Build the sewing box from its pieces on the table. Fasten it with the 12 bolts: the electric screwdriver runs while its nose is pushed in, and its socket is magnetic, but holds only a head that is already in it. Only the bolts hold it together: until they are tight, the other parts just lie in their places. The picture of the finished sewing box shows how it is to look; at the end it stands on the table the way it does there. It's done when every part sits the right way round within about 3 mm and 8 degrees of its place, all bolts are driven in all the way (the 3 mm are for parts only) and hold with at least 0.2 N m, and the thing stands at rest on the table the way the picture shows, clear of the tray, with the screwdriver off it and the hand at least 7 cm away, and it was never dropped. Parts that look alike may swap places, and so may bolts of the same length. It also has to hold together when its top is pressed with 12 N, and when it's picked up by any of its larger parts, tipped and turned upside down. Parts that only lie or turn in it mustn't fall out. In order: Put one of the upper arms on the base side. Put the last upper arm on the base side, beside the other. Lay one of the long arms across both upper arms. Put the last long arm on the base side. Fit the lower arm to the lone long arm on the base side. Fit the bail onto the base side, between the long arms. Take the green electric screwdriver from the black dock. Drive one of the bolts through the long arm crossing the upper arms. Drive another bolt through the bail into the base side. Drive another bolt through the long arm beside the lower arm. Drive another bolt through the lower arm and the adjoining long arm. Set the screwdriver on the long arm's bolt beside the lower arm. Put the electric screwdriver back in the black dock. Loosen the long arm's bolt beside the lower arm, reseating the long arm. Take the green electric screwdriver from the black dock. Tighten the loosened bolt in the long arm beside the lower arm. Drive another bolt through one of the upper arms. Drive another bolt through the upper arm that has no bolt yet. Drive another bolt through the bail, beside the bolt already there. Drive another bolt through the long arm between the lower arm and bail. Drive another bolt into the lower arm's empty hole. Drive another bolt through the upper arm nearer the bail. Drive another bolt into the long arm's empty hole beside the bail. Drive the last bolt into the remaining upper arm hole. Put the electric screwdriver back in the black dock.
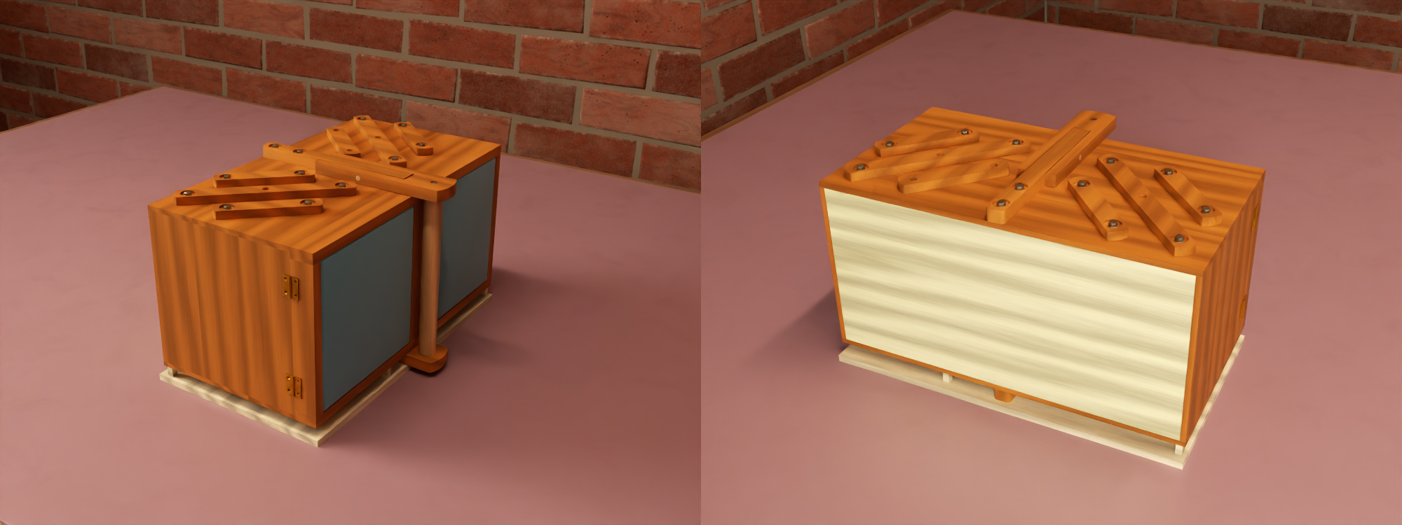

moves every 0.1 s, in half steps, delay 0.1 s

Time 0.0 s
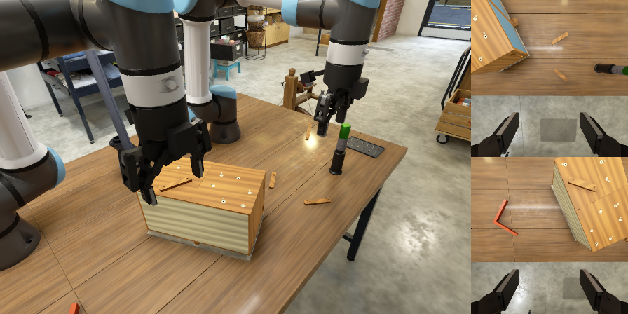C535 R472577334501600500569500573086 L554584394499600500569500573086

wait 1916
R494500500 L501506501500496500500
R486502499503500500491 L501516504500492500489
R475506496506500497500 L503532509500486500500
R462512494510500496477 L505548512500478500481
R449512495514500495500 L509566516500470500500
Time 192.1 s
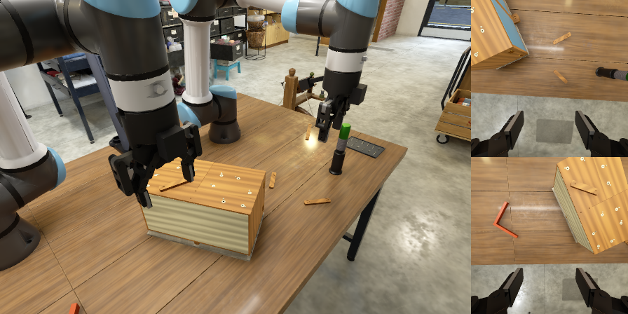C535 R467578333502600503569497573070 L554589395499600500562500578066

R438514492516500494487 L511580520500462500487
R428516490516500491500 L509588524500458500500
R423518490516500488487 L509590524499456499489
R421518488515500486500 L510594523499456499500
R423518487515500486500 L510598523501456499500
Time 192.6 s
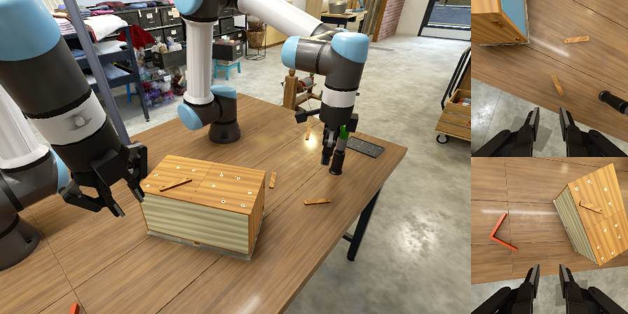C535 R449583331511598518567479571033 L557612401499600500529500596033

R428518487513500485500 L509594522501458499500
R430520489512502483500 L509590519499460499500
R438516489509502486500 L508584514499468499500
R451512491506502489500 L505578512499476499500
R466508496505500493500 L503562509499484499500
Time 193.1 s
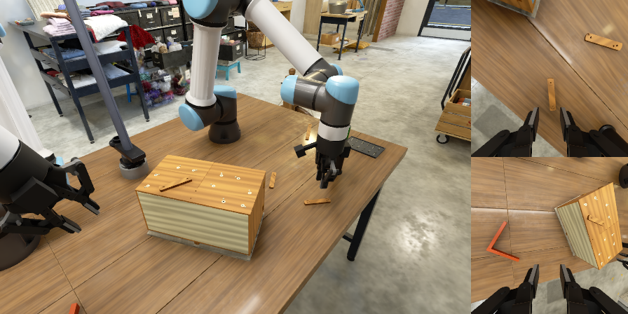C535 R430588328526593528564462567033 L559637406498600500494500600033

R479506498502500496500 L503546506500492500500
R490504498 L500530503501496499500
L501518501
L500508500
hold
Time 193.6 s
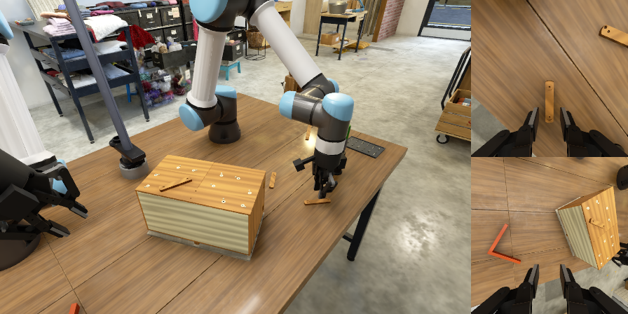C535 R426589327529591529563459567033 L560647407499600500487499599033

hold
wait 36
L500502500
L500508500
L499518501
L499526501
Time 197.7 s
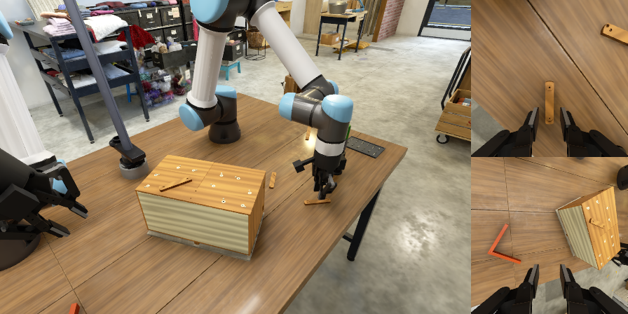C535 R426589327528591529563459567033 L560649407499600500487499599033

L500528500
L500528500
L500522500
L500512500
L500506500
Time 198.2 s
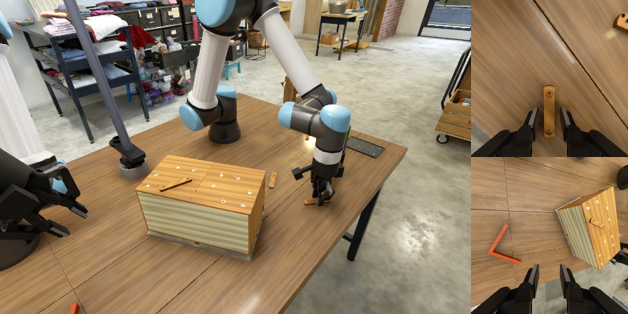C535 R426589327529591529563459567033 L560655407499600500487499599033

hold
hold
L500498500500500500468
hold
hold
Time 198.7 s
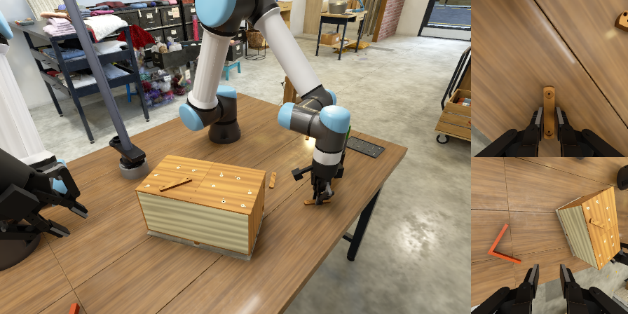C535 R426589327529591529563459567033 L560655407499600500487500599015

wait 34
L500498500
L500492500
L500480500
L499470499500502500500
L494456497504504499500
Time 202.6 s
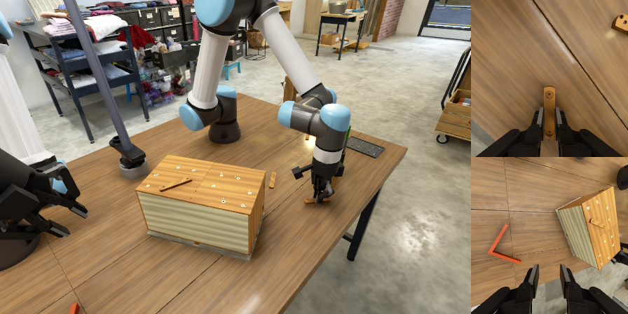C535 R426589327528591529563459567033 L560652407499600500487500599015

L487446495510508499500
L482436492517514498500
L475434491524520497500
L469430487530524497500
L462428486535526497500
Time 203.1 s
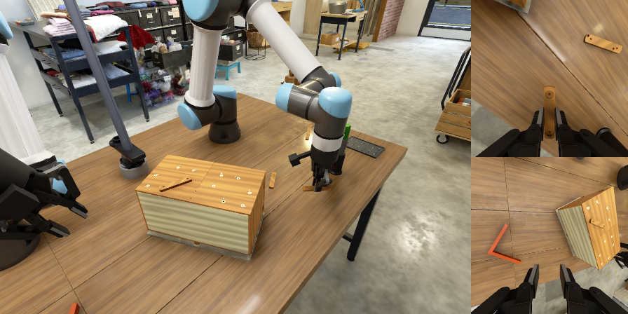C535 R426589327528591529563460567033 L556638406502599511498489599015

L460428486538528500500
L460428486540528502500
L460428483539528504500
L460428480541528506500
L461430482542526507500
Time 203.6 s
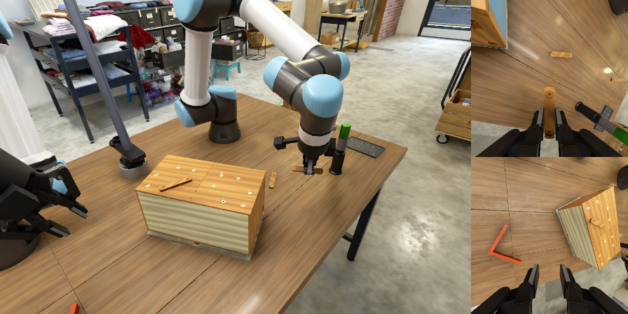C535 R426589327528591529563460567033 L544615401511589544526454585015

L461430484542524507500
L460426486544524509500
L458424484543522512500
L460428483542520513500
L465434483542516513500
